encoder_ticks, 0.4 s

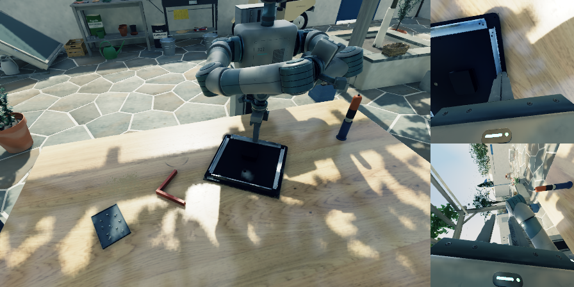R joints 95 24 -70 57 -12 93 36, 619 -34 485, -56 83 -7, -18 -20 -96, 39. L joints 98 -9 -106 101 -86 71 -15, 422 -173 32, 0 0 -100, -83 55 0, 1. Torso joints 592. Base. Camera 1225 -558 743, -75 17 -64, 24 97 -3
3128,2321,1250,2692,1916,3110,2457,39,3163,1950,842,3201,1075,2861,1872,1,592,0,0,2048

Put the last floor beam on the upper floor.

3128,2320,1250,2690,1916,3112,2456,39,3160,1947,843,3188,1079,2863,1863,0,592,0,0,2048
